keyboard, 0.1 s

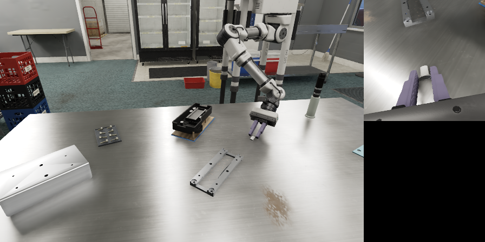R 312 502 812, -54 57 -62, -76 0 65, 22. Base. Camera 520, 0 47 88, 100 1 0

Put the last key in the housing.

> r1 x3
